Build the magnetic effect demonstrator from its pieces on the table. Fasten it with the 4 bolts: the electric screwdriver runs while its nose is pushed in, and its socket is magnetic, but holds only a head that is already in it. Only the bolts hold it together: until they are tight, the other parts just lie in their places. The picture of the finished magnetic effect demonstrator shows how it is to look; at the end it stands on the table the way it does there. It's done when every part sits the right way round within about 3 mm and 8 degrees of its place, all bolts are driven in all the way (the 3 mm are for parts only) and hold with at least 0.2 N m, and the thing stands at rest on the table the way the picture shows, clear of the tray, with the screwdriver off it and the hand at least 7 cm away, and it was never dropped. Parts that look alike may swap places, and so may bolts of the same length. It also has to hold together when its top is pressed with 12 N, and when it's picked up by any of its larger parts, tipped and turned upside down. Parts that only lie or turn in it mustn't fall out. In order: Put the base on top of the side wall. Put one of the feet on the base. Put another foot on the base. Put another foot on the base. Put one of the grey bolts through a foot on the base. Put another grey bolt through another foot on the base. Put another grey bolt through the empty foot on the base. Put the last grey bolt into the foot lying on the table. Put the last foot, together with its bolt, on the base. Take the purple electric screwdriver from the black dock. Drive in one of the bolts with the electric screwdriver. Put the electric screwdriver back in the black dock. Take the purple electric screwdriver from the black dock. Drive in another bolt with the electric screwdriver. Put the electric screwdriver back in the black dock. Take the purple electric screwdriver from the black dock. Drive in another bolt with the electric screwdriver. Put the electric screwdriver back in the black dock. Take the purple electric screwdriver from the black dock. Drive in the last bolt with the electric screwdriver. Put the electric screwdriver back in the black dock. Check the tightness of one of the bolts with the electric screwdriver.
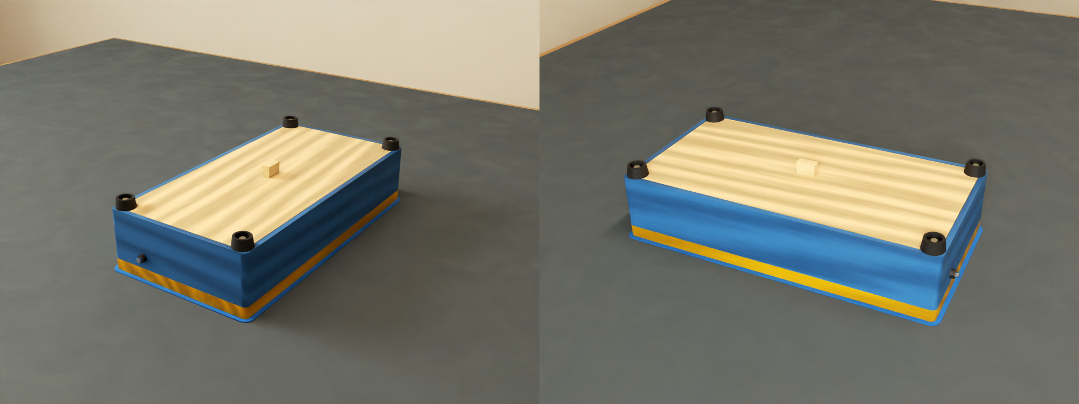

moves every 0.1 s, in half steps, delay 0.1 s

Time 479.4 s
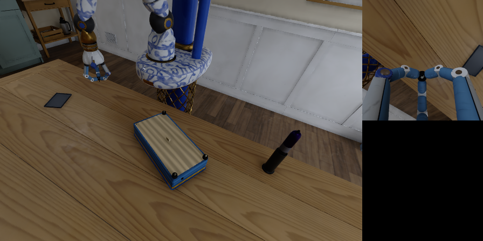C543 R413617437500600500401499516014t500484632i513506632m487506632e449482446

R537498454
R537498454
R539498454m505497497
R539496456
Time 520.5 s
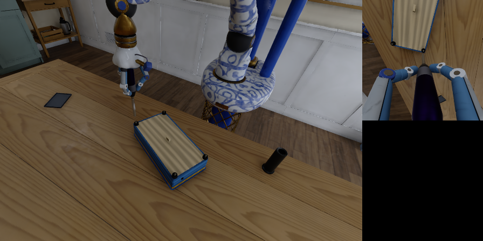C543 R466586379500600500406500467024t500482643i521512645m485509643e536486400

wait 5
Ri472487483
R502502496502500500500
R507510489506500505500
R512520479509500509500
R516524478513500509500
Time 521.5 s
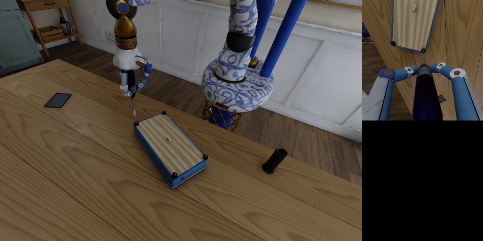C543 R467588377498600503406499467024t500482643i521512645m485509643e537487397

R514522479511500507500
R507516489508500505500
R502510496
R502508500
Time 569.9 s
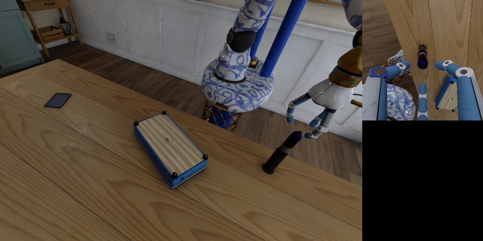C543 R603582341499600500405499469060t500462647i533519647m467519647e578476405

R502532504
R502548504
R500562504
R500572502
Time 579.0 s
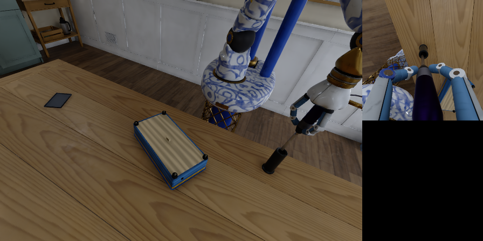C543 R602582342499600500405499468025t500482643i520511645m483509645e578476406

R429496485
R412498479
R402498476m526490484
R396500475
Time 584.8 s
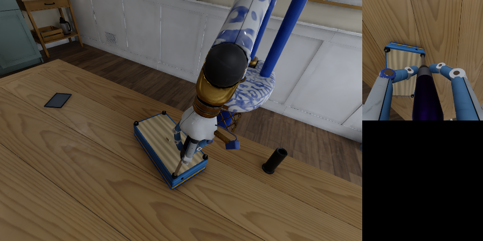C543 R514595320484599497406484469025t500482644i520511645m484510644e553490384

hold
R494504499500500496500
R488502501501500492500
R484500500499500490500i472488484m526490484
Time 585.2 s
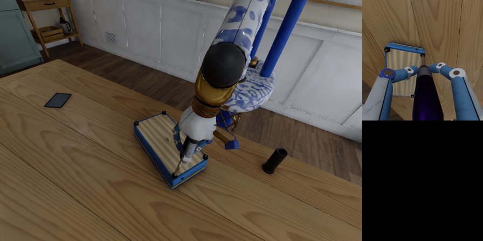C543 R513595320487599498406487469025t500482644i521511645m484510644e551491384

R484500502499500488500
R484500500499500488500
R484500500501500488500m525489484
R484500500501500488500
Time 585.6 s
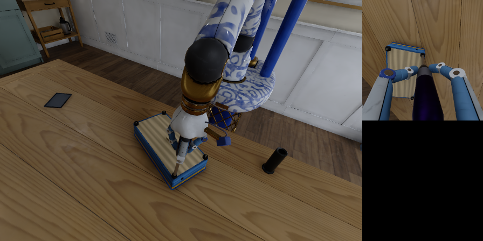C543 R510594320495600497405494469025t500482644i520511645m484510644e546492385

R484502500499500488500
R488502501
hold
hold
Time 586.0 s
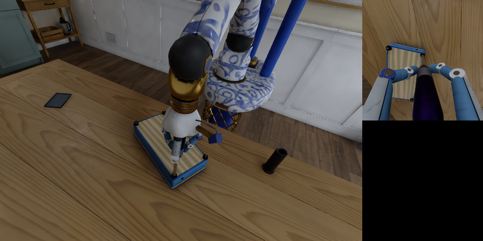C543 R508594320500600497405499469025t500482644i520512645m483509644e543493385

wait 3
R498504500
R498508500
R500514500
R500518500t501513494
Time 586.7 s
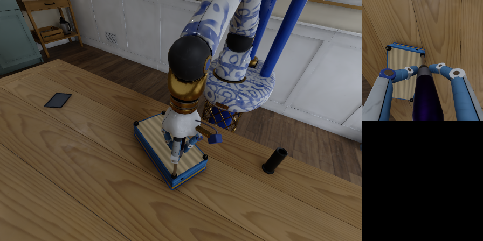C543 R508595320500600497405499469025t500482644i520511645m483509644e543493385

R500518500t501513494
R498520500t501513494
R498522500502500498500t501513494
R498524500t500515492i475485485m523487485
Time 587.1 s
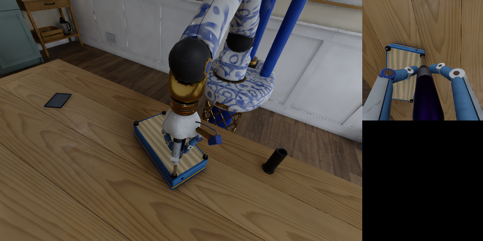C543 R508595320500600497405499469024t500482644i520512645m483509644e543494384

hold
R500526500
hold
hold
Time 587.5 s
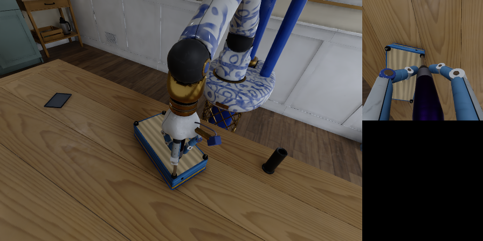C543 R508596320501600497405499469024t500482643i519511645m483508644e542494384

R500526502
hold
hold
hold
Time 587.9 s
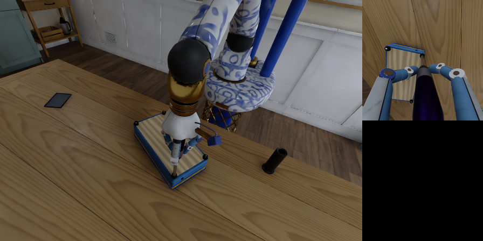C543 R508596320500600497405499469024t500482643i519511645m483508644e542494384

R500526502
hold
R500528500
R500526500
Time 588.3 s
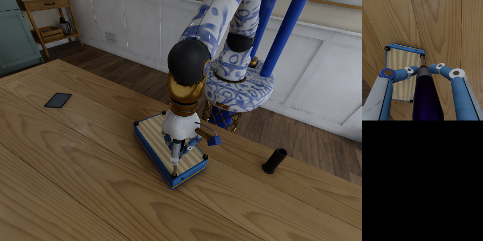C543 R508596320500600497405499469024t500482643i519511645m483508644e542494384

hold
R500526502
hold
R500528502
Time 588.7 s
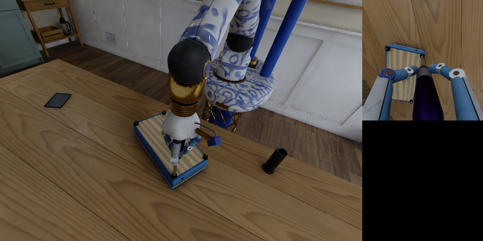C543 R508596320500600497405499469024t500482643i519511645m483508644e542494384

hold
R500526500
R500526500
hold
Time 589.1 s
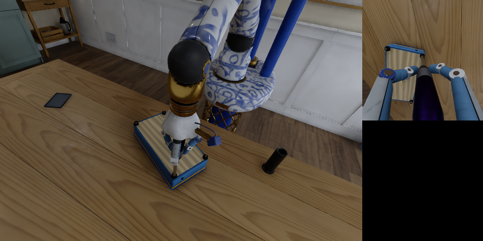C543 R508596320500600497405499469024t500482643i519511645m483508644e542494384

hold
R500528502
hold
hold
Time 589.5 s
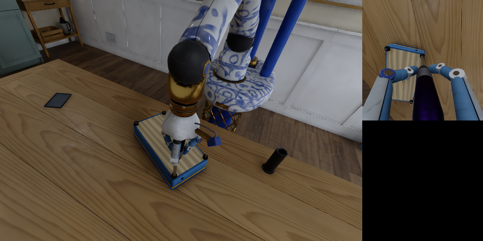C543 R508596320500600497405499469024t500482643i519511645m483508644e542494384

R500526500
hold
hold
R500528502
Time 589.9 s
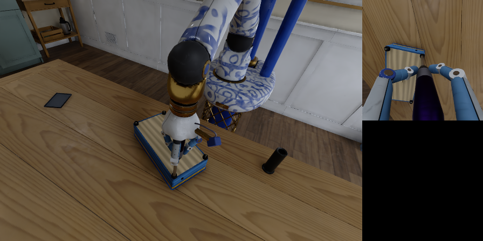C543 R508596320500600497405499469024t500482643i519511645m483508644e542494384

hold
hold
R500526500
hold
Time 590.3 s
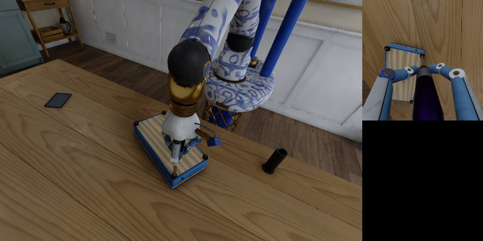C543 R508596320500600496405499469024t500482643i519511645m483508644e542494384

hold
R500528500
hold
hold
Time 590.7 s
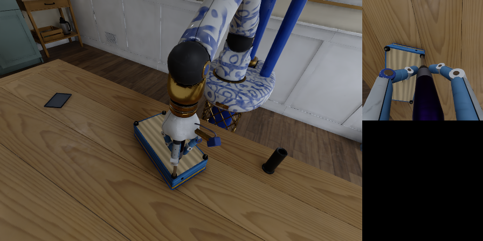C543 R508597320500600497405499469024t500482643i519511645m483508644e542494384

hold
hold
hold
hold
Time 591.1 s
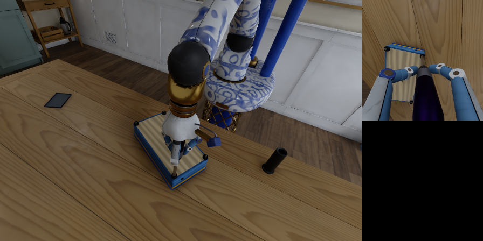C543 R508597320500600497405499469024t500482643i519511645m483508644e542495384

hold
hold
R500528502
hold
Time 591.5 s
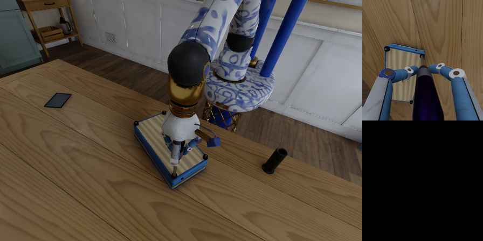C543 R508597320500600497405499469024t500482643i519511645m483508644e542495384

hold
hold
hold
hold
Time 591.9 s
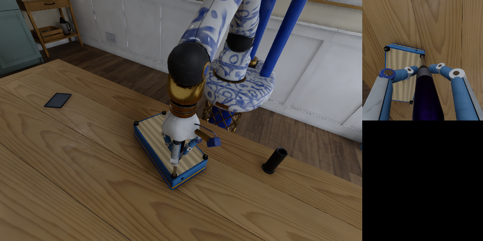C543 R508597320500600496405499469024t500482643i519511645m483508644e542495384

hold
R500528500
hold
Ri474502488m516478486
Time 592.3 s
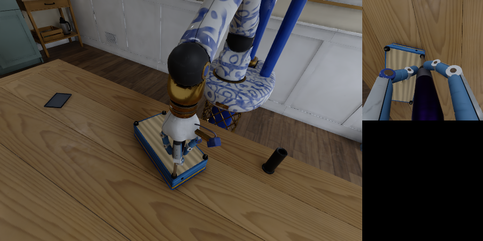C543 R508597320501600496405500468025t500482644i520492641m492520643e542495384

Ri478507491
Ri484512495
Rt500519491i482511495m508471489
hold
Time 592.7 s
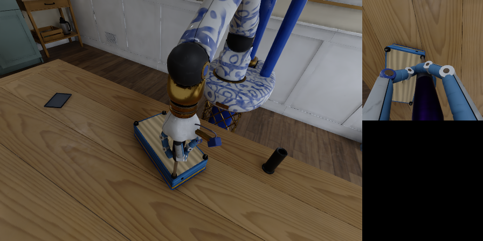C543 R508597320502600496405500468024t500483643i512486636m500523641e542495384

hold
R496528504504500502500t500519490i480509494m511470487
hold
R498528502e514512483
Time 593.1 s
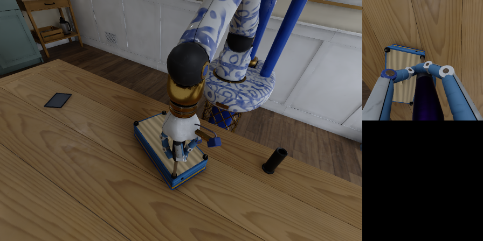C543 R508597320501600496405500468023t500483644i511486637m501523641e542494384

Rt500520490
hold
hold
hold
